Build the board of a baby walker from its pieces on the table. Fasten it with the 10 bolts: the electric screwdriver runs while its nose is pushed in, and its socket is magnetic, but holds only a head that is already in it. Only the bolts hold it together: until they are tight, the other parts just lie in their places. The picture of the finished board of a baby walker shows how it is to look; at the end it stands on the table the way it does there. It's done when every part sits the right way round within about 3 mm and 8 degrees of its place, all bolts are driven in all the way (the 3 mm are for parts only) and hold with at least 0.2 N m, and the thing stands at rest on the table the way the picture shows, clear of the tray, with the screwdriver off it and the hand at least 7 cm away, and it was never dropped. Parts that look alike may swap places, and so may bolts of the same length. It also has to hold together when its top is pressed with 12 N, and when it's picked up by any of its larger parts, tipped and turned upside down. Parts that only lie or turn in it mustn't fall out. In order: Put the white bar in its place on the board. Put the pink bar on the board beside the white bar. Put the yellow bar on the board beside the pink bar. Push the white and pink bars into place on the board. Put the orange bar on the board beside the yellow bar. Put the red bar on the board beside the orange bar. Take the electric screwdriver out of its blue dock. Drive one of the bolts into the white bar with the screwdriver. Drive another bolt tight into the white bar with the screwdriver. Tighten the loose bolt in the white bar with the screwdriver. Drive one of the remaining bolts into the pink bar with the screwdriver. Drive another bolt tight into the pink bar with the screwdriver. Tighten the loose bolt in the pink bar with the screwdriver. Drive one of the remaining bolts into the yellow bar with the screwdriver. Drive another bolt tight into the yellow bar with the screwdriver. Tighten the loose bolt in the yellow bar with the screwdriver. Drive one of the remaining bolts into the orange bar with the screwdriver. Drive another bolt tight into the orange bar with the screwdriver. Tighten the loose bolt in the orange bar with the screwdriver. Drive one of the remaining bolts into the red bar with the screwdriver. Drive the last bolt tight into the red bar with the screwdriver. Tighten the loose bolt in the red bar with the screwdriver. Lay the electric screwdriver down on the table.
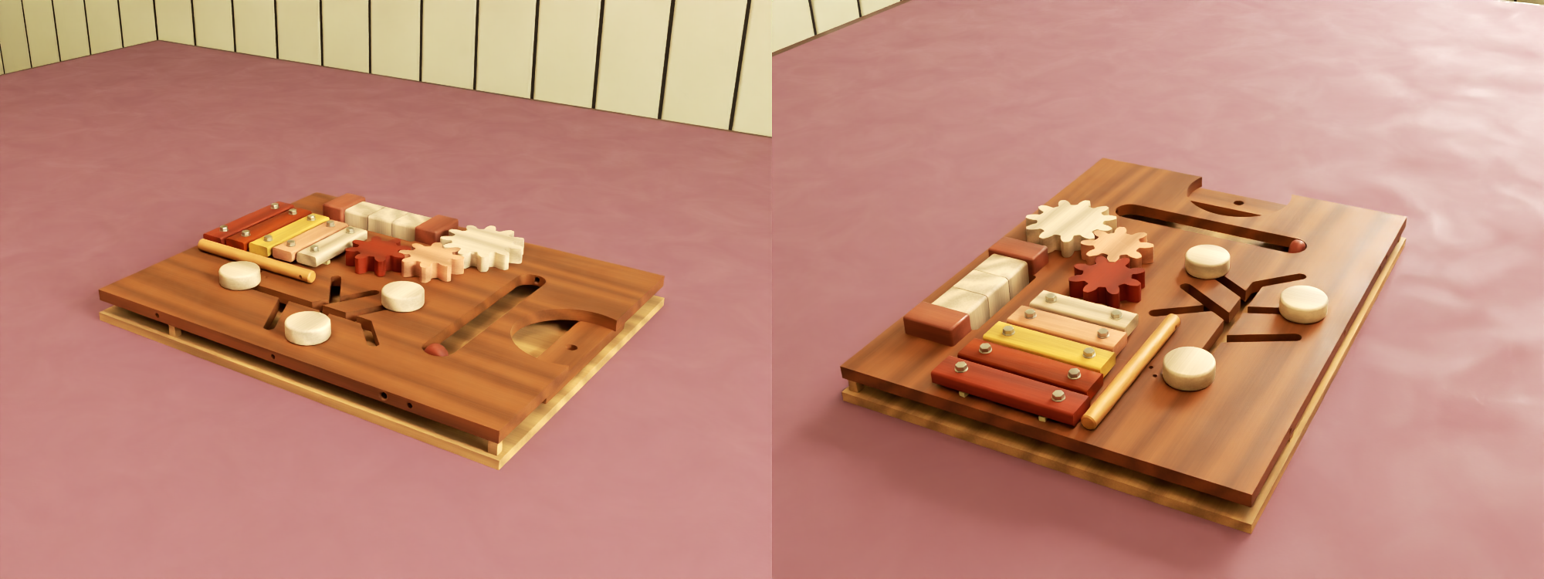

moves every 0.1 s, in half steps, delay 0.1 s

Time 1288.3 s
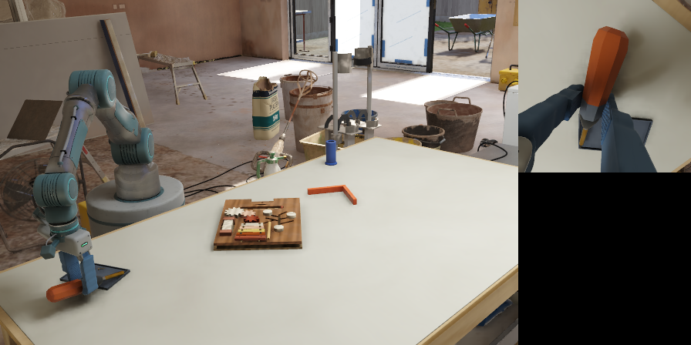C519 R384665545503600503417501556033e386560629

hold
R503498505
hold
R504496502
hold
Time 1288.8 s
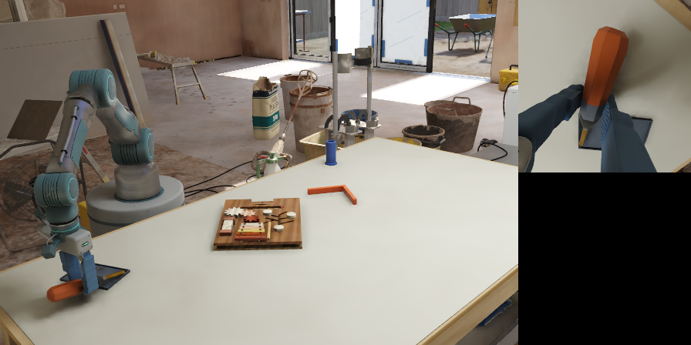C519 R384666545503600503417500556033e386560630

R503496501
hold
hold
hold
